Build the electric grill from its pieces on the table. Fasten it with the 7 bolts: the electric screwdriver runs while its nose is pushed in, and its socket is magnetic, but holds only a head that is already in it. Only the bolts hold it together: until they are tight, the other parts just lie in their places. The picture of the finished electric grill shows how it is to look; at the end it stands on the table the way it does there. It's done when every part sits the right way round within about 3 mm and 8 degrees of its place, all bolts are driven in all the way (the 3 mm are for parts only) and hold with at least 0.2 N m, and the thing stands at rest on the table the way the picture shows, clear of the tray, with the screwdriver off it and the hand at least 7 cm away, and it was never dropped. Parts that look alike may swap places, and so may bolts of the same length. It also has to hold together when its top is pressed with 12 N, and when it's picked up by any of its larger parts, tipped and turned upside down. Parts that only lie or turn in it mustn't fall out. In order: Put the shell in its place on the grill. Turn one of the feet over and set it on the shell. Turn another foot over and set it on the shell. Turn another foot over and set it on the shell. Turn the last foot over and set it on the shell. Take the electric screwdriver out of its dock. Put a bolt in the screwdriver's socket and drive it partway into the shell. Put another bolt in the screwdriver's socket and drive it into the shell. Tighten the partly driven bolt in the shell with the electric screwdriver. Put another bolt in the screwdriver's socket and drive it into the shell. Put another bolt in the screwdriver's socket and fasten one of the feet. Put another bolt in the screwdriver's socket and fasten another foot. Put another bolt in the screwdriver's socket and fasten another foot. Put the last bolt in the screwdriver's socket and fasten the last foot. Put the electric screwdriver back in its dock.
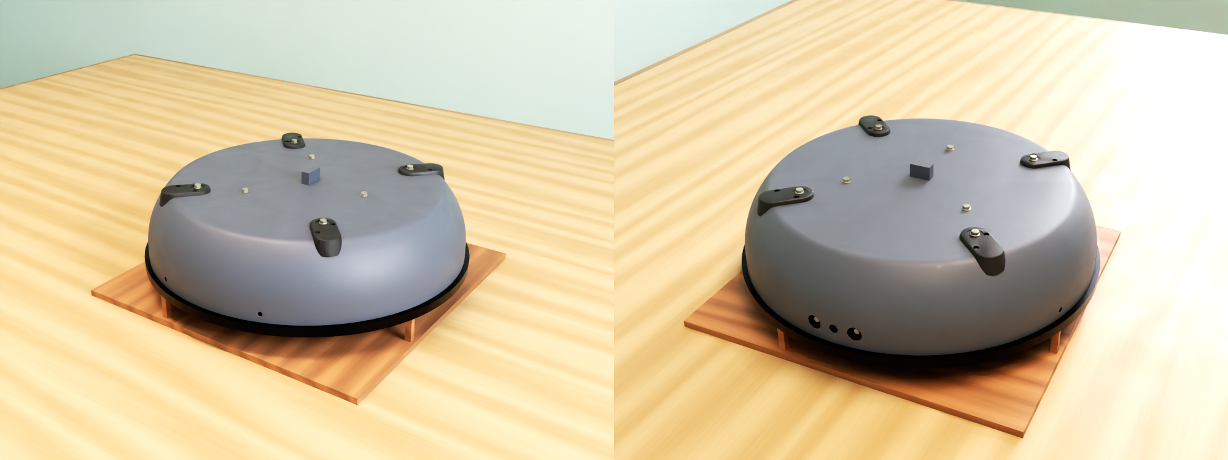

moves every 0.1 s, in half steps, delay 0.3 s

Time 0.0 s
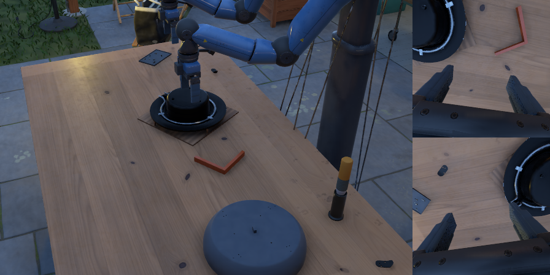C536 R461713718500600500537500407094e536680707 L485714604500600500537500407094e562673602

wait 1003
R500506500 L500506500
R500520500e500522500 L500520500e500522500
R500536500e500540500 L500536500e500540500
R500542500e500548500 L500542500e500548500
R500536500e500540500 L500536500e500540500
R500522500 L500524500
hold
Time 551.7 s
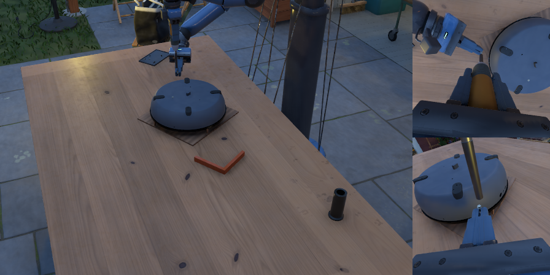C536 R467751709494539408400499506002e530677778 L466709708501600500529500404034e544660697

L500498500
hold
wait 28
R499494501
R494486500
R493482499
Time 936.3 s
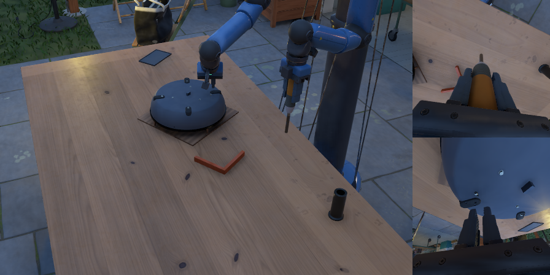C536 R502739664500587550400500502012e547664696 L569711592496600497554500416034e630678642

R501500501
R501500501500500500495
hold
hold
R500500500499500499504
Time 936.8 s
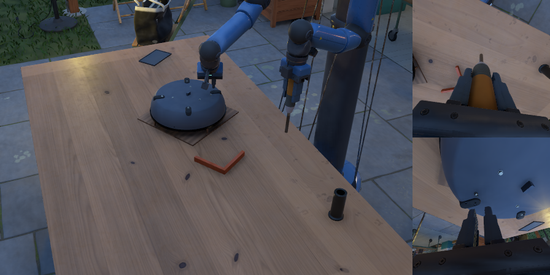C536 R502739664500586550400499502015e547664696 L569711592496600497554500416034e630678642

hold
R500498500500500500500
hold
hold
hold
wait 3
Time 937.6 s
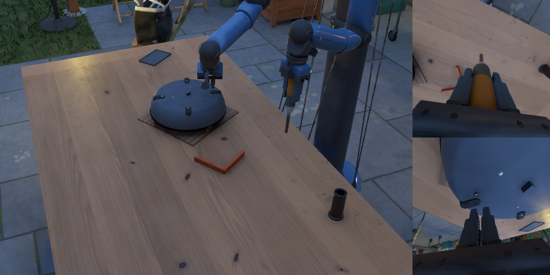C536 R502739664501587550400500502009e547664696 L569711592496600497554500416034e630678642

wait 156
R501506501
R504516501
R506524503
R503524503
R501520501
R501514501
R501510501
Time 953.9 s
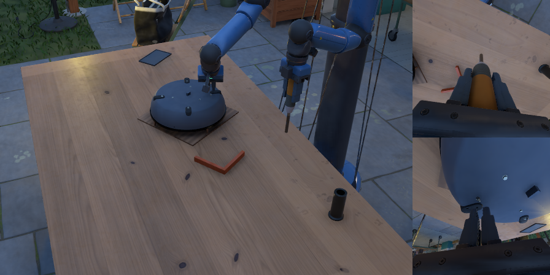C536 R503744664501586550400500502009e546663694 L569711592496600497554500416034e630678642

R501508499500502500491
R501506499
hold
hold
hold
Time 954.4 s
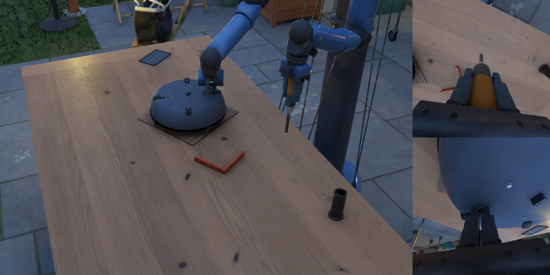C536 R503746664501586550400500503008e545661693 L569711592496600497554500416034e630678642

hold
hold
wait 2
R501494501
R501482501
R502472504498500496500
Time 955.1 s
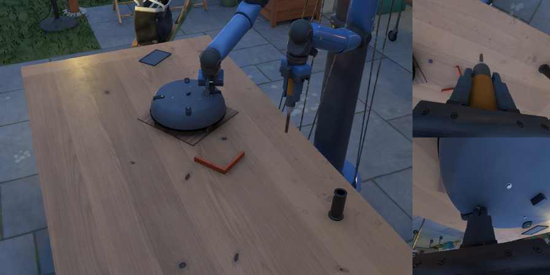C536 R503746664501586550400500503002e545661693 L569711592496600497554500416034e630678642

R502466513495500487500
R502474527485504472500
R502490541472508454500
R503498549460508446500
R501496551455510449500
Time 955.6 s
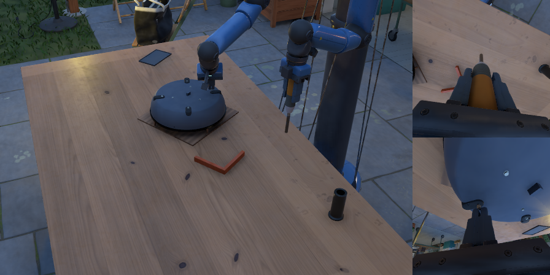C536 R503740667511589545401511503002e546665699 L569711592496600497554500416034e630678642

R500496550448512456500
R497496547441512466500
R498496545437514476500
R494494544434518482500
R490494543435520490500
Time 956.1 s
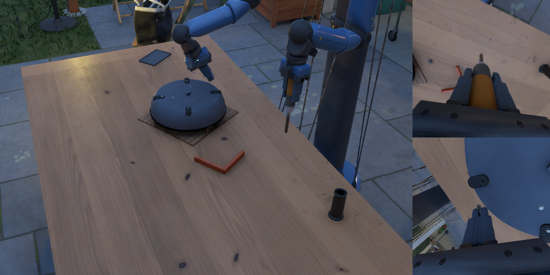C536 R503739680553585500415553495002e540669716 L569711592496600497554500416034e630678642

R487494543436522500500
R483492541437526509500
R481492540438530516500
R481492540443532523500
R481490540447534530500
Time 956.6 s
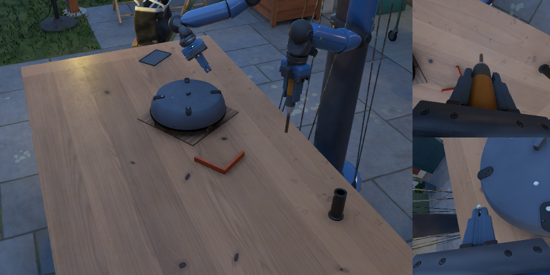C536 R499737693551563441415548479002e544672733 L569711592496600497554500416034e630678642

R480490542451536534500
R480492544457538536500
R481494540467534532500
R485496530478528526500
R492498517488516516500
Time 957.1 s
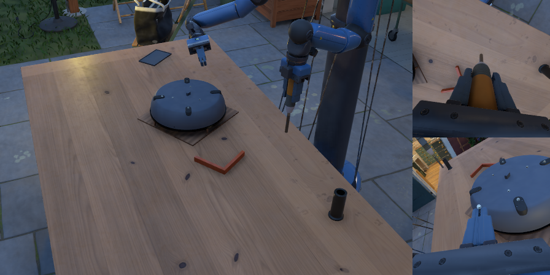C536 R494735705510532406401512494002e554675741 L569711592496600497554500416034e630678642

R497500506
hold
R500500500500500500500
hold
R503498500
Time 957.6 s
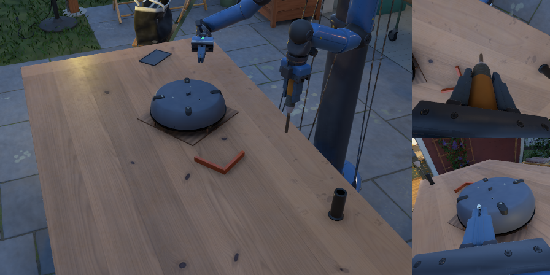C536 R492735709493521403400500507002e556675743 L569711592496600497554500416034e630678642

hold
hold
hold
hold
hold
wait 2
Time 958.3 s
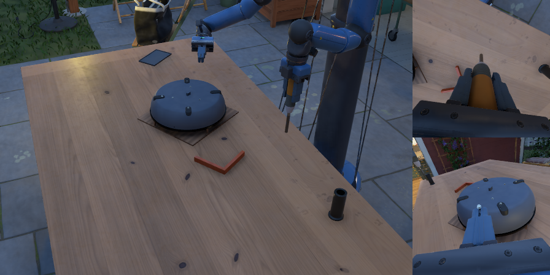C536 R492734709493521402400500507002e556675742 L569711592496600497554500416034e630678642

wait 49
L496496507501502501500
R500502503 L486494520503504506500
R500502503497500500500 L473490537504508510500
L462488555509514514500
L454486569515516517500
L448484581516516518500
L447484588517516519500
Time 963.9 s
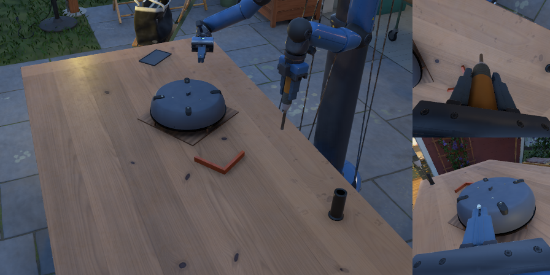C536 R492735709493520402400500507002e555675743 L564710598491600500550505413034e631678643

L446484589520516519500
L446482589520516519500
L444482591520516516500
L446484589522516515500
L446484589524514515500
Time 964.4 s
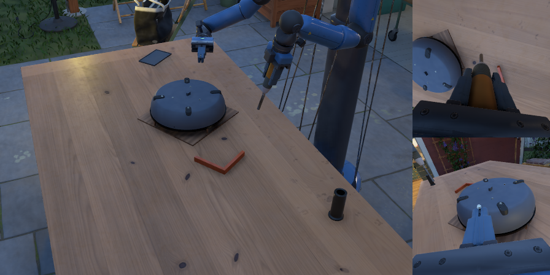C536 R492735709493520402400500507002e555675743 L550707621475595519533526410034e632678643

L444482588526514513500
L443480586526514513500
L444482588526512511500
L447482588527512509500
L448482586528510508500
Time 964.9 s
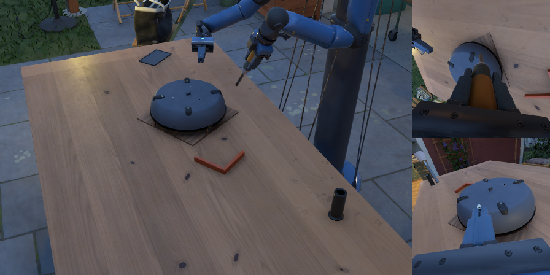C536 R492735709493520402400500507002e555675743 L534703646468585542516549414034e626678641

L448482586528510508500
L450484582527510506500
L454484572526508502500
L462484558521506501500
L474486539516504501500
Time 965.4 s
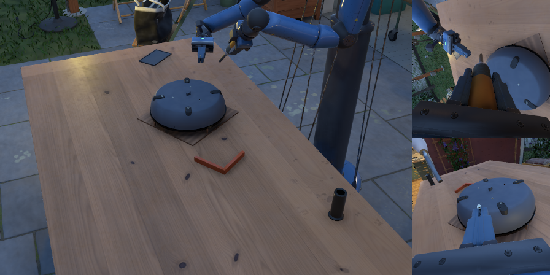C536 R492735709493520402400500507002e555675743 L520699670468569565503570428034e615676641

L485490522510504501500
L495494509
hold
L501498499
hold
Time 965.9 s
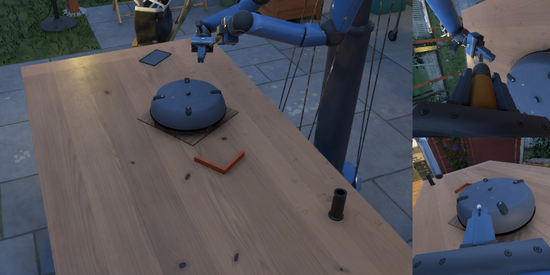C536 R492735709493520402400500507002e555675743 L512696682471558576499579439034e608675641

hold
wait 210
R503500500501500499500 L501498499499500501500
R515504493508498491500 L507504490487508505500
R532512481518496484500 L514512477473516508500
R553522465531496477500 L517520464461526510500
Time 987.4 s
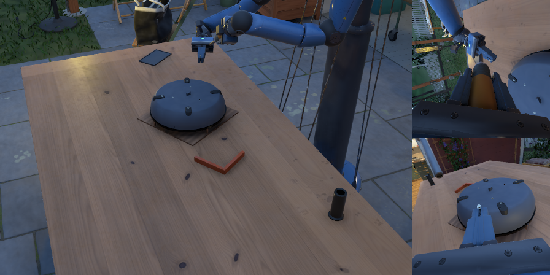C536 R492735709493520402400500507002e556675743 L512697682471558576499579439034e608675641

R570528453542496471500 L523526456451534511500
R576530446545502473500 L526528450446538510500
R576530443543508480500 L526528447445540508500
R571530437537514491500 L524526446446542504500
R561530433528516499500 L525526444446542499500
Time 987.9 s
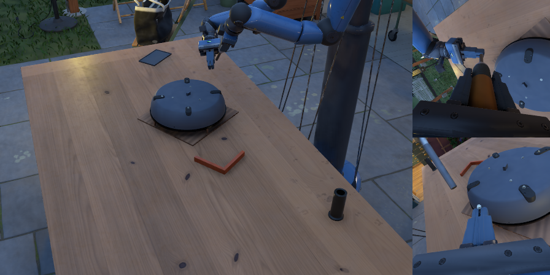C536 R507741699503550414402520508002e576678735 L517703672482582554473549417034e605674642

R549530428519518507500 L525526444448540494500
R538528423513518512500 L523522447452536493500
R530526416507516515500 L519516457462528494500
R523522412500516517500 L515512470474520495500
R519520413498514517500 L509506484486510495500
